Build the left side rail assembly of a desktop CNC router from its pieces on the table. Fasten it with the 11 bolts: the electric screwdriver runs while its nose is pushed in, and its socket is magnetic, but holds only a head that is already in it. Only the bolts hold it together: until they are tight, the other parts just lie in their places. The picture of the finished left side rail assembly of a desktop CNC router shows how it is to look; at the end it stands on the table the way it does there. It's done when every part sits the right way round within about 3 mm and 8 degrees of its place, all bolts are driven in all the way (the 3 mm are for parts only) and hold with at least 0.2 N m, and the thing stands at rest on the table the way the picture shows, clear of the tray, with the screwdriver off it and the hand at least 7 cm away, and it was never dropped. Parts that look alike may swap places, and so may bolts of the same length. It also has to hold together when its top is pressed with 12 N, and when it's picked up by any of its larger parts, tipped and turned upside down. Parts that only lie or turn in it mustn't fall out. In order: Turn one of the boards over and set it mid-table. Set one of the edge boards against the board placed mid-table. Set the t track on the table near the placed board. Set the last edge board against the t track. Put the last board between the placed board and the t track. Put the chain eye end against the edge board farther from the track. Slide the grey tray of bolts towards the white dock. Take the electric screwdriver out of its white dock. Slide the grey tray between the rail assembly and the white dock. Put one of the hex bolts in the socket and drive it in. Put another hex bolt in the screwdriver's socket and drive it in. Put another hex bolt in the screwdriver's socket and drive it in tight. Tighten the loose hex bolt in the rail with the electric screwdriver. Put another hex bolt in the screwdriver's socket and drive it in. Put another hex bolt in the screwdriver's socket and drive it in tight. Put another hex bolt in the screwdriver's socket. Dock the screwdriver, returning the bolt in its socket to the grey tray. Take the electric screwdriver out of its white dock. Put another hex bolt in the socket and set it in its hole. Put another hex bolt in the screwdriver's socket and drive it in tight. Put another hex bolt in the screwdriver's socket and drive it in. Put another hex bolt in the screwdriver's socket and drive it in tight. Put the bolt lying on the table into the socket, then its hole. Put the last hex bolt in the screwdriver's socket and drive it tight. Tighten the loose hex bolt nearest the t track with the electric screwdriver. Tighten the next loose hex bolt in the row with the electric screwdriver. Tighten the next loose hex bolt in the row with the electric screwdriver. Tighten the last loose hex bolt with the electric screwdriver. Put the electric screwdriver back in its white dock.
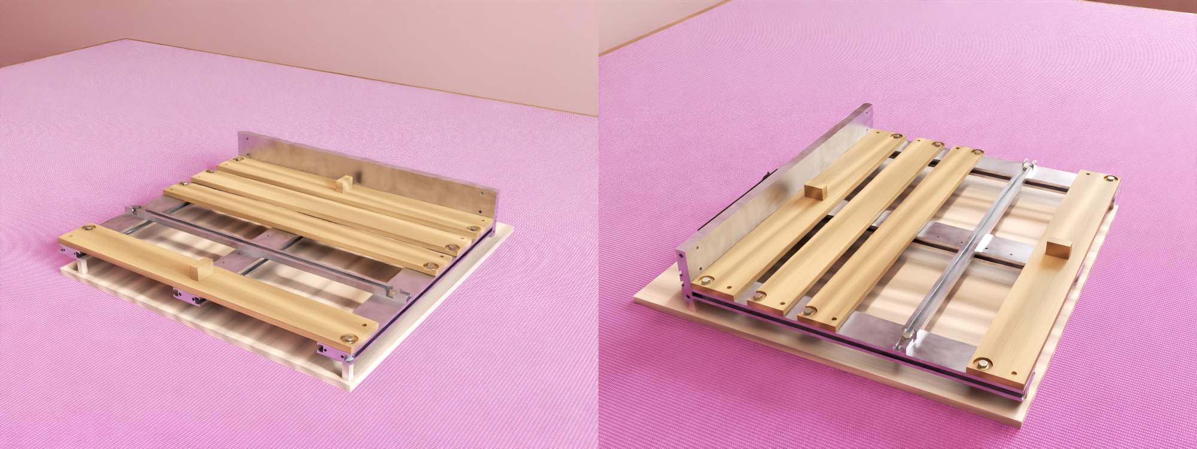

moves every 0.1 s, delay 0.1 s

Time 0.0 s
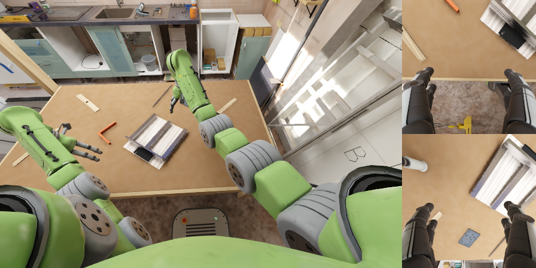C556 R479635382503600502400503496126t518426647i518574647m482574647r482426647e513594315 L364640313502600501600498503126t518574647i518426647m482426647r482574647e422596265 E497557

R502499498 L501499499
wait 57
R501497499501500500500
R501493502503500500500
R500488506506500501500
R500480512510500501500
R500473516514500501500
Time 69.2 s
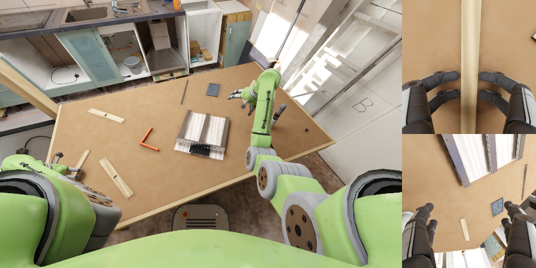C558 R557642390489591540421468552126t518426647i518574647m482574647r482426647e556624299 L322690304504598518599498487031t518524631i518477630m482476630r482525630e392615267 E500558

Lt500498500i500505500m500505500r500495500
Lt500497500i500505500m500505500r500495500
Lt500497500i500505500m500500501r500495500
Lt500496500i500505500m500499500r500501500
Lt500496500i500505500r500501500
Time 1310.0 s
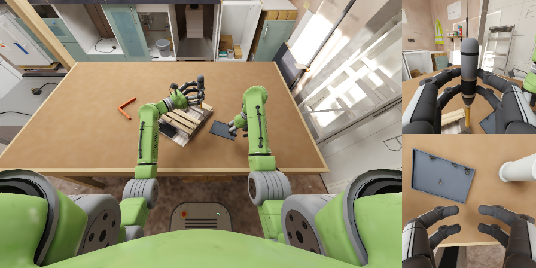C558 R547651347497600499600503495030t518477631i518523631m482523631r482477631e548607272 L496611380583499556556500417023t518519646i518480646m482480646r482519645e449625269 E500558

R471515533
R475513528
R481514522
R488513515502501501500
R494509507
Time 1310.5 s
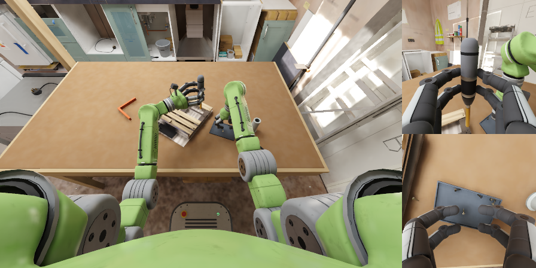C558 R534660364498600499600502493030t518477631i518523631m482523631r482477631e543606288 L496611380583499556556501417023t518519646i518480646m482480646r482519645e449625269 E500558

R499505502502500500500
hold
hold
R500499499
hold
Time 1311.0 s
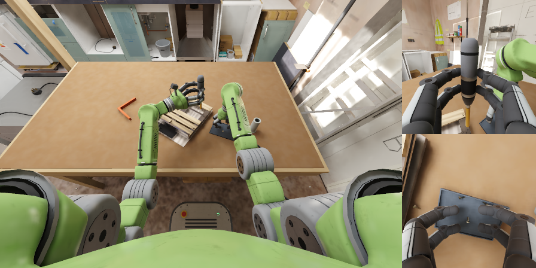C558 R532663366497600501600503493030t518477631i518523631m482523631r482477631e542607289 L496611380583499556556501417023t518519646i518480646m482480646r482519645e449625269 E500558

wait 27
Rt500506500i500497500m500497500r500503500
R499500498t500507500i500491500m500491500r500509500
R499501498i500490500m500490500r500510500
Rt500503500i500495500m500495500r500505500 Lr499459476
Ri500496500m500496500r500504500 Lr499459476
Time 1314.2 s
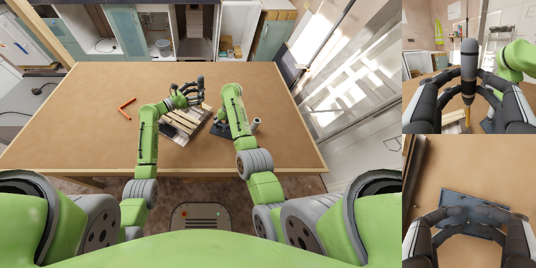C558 R532664366497600501600503493016t518483631i518515631m482515631r482485631e542608289 L496611380583499556556501417023t518519646i518480646m482480646r482519645e449625269 E500558

R500500499t500502500 Lr499459476
R499502499t500503500 Lr499459476
R500502498t500501499i500497499m500497499r500503499 Lr499459476
R500502498t500503498i500493497m500493497r500507497 Lr499459476
R501502499t500501500i500501500m500499500r500499500 Lr499459476
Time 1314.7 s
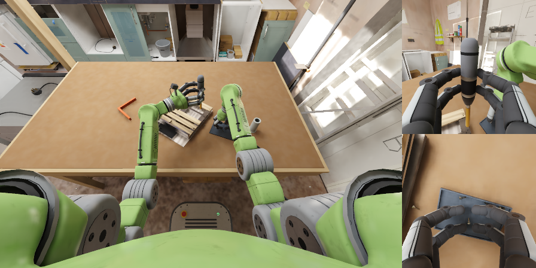C558 R532665366497600501600503493010t518486630i518512630m482512630r482488630e542608289 L496611380583499556556501417023t518519646i518480646m482480646r482519645e449625269 E500558

R500503499i500502501m500502501r500498501 Lm499545471r499459476
R500502498 Li499545471m499545471r499459476
R500502498 Li499545471m499545471r499459476
R500502498 Li499545471m499545471r499459476
R499503498 Li499545471m499545471r499459476
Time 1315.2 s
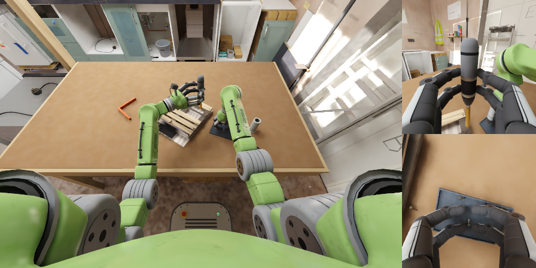C558 R532666365497600501600503493009t518487631i518512631m482512631r482488631e542609288 L496611380583499556556501417023t518519646i518480646m482480646r482519645e449625269 E500558

R499505499 Li499545471m499545471r499459476
R500507499 Li499545471m499545471r499459476
R500506499 Li499545471m499545471r499459476
R500504499 Li499545471m499545471r499459476
R500502499 Li499545471m499545471r499459476
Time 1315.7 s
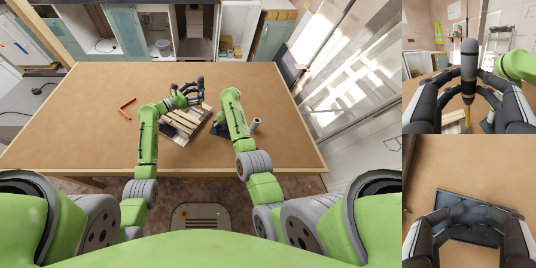C558 R531669365497600501600503493009t518487631i518512631m482512631r482488631e542610288 L496611380583499556556501417023t518519646i518480646m482480646r482519645e449625269 E500558

Li499545471m499545471r499459476
Li499545471m499545471r499459476
Li499545471m499545471r499459476
Li499545471m499545471r499459476
Li499545471m499545471r499459476
Li499545471m499545471r499459476
Rr500499501 Li499545471m499545471r499459476
Li499545471m499545471r499459476
Li499545471m499545471r499459476
R501501499t500503500i500498500m500498501r500501501 Li499545471m499545471r499459476
Rt500505500i500495500m500495500r500505500 Li499545471m499545471r499459476
Rt500505500 Li499545471m499545471r499459476
Rt500504500i500495500m500495500r500505500 Li499545471m499545471r499459476
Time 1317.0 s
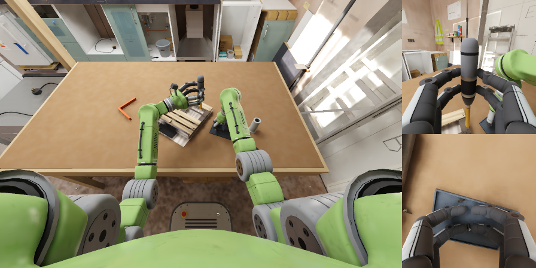C558 R531670366497600501600503493005t518490631i518511631m482511631r482489631e542610289 L496611380583499556556501417023t518519646i518480646m482480646r482519645e449625269 E500558

Rt500504500i500495500m500496501r500504501 Li499545471m499545471r499459476
Rt500500499i500498499m500499500r500501500 Li499545471m499545471r499459476
Rt500500499i500497498m500498499r500502499 Li499545471m499545471r499459476
Rt500500498m500498498r500502498 Li499545471m499545471r499459476
Rt500501499 Li499545471m499545471r499459476
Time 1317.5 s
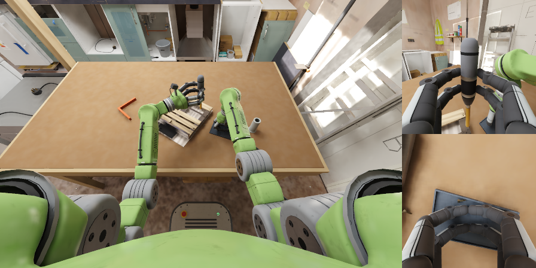C558 R531670366497600501600503493000t518492630i518506630m482507630r482493630e542610289 L496611380583499556556501417023t518519646i518480646m482480646r482519645e449625269 E500558

Li499545471m499545471r499459476
Li499545471m499545471r499459476
Li499545471m499545471r499459476
Li499545471m499545471r499459476
Li499545471m499545471r499459476
Li499545471m499545471r499459476
Re500484501 Li499545471m499545471r499459476
Li499545471m499545471r499459476e500500501
Re500495501 Li499545471m499545471r499459476
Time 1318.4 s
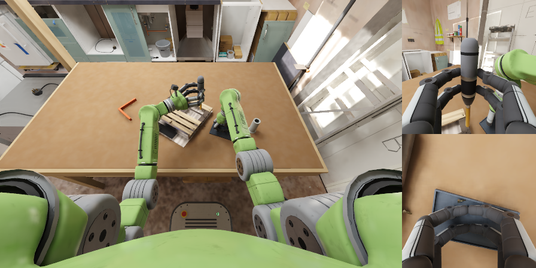C558 R531672366497600500600503493000t518492630i518506630m482507630r482493630e542610288 L496613380583499556556501417023t518519646i518480646m482480646r482519645e449626269 E500558

R500500498 Li499545471m499545471r499459476
R500497499 Li499545471m499545471r499459476
R500496499 Li499545471m499545471r499459476
Li499545471m499545471r499459476
Li499545471m499545471r499459476
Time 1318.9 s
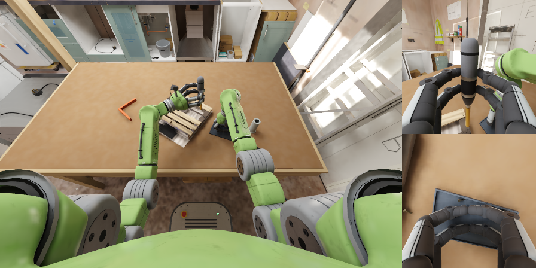C558 R531671365497600501600503493000t518492630i518506630m482507630r482493630e542608288 L496613380583499556556501417023t518519646i518480646m482480646r482519645e449626269 E500558

Li499545471m499545471r499459476
Li499545471m499545471r499459476
Li499545471m499545471r499459476
Li499545471m499545471r499459476
R501498500t500503498i500496497m500495497r500505497 Li499545471m499545471r499459476
R501495500t500505497i500492495m500491495r500509495 Li499545471m499545471r499459476
R501492500t500507495i500490493m500489493r500511493 Li499545471m499545471r499459476
R500490499t500506496 Li499545471m499545471r499459476
R500491499 Li499545471m499545471r499459476
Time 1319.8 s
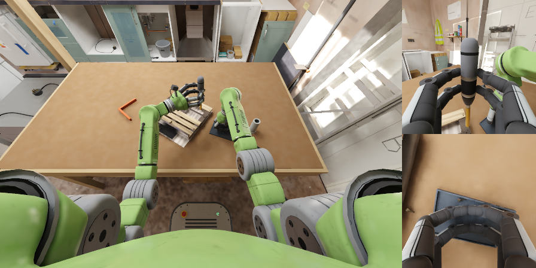C558 R532669366497600501600503493000t518494629i518505629m482507630r482493630e542607288 L496613380583499556556501417023t518519646i518480646m482480646r482519645e449626269 E500558

Li499545471m499545471r499459476
R501498499 Li499545471m499545471r499459476
Li499545471m499545471r499459476
Li499545471m499545471r499459476
Li499545471m499545471r499459476
Li499545471m499545471r499459476
Li499545471m499545471r499459476
Li499545471m499545471r499459476
Li499545471m499545471r499459476
Li499545471m499545471r499459476
Li499545471m499545471r499459476
Li499545471m499545471r499459476
Li499545471m499545471r499459476
Li499545471m499545471r499459476
Lt501471486i499545471m499545471r499459476
Li499545471m499545471r499459476
Li499545471m499545471r499459476
Li499545471m499545471r499459476
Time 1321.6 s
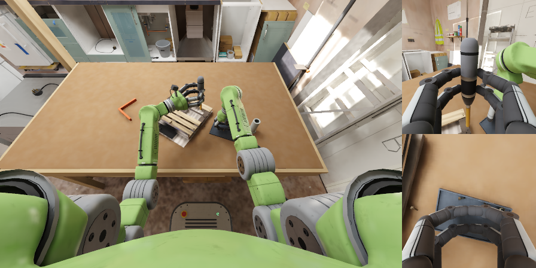C558 R532667366497600501600503493000t518494629i518505629m482507630r482493630e542606288 L496613380583499556556501417023t519519646i518480646m482480646r482519645e449626269 E500558

Li499545471m499545471r499459476
Li499545471m499545471r499459476
Li499545471m499545471r499459476
Lt500471486i499545471m499545471r499459476
Li499545471m499545471r499459476
Li499545471m499545471r499459476
Li499545471m499545471r499459476
Li499545471m499545471r499459476
R499497499500498501500 Li499545471m499545471r499459476
R498494498500495502500 Li499545471m499545471r499459476
R495492499502485505500 Li499545471m499545471r499459476
R491491500503474509500 Li499545471m499545471r499459476
R488492499506463512500 Li499545471r499459476
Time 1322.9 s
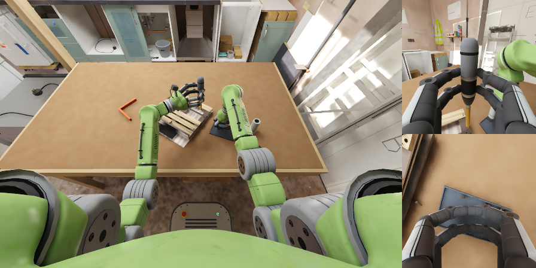C558 R531665366494600501600506504000t518494629i518505629m482507630r482493630e543606288 L496613380583499556556501417023t519519646i518480646m482480646r482519645e449626269 E500558

R486494499509455515500 Lr499459476
R487494500513453515500 Lr499459476
R488492501518453515500e509515496
R489490501522454514500
R490488502525455513500
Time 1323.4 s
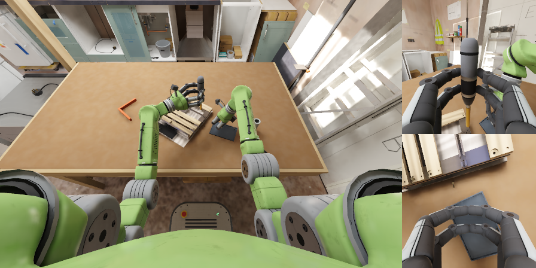C558 R523660367466594506562518576000t518494629i518505629m482507630r482493630e547610285 L496612380583499555555501417023t519519646i518480646m482480646r482519645e449625269 E500558

R491487502529458512500
R492488501532460511500
R494487502535463509500
R495486503538466508500
R497486504541469506500
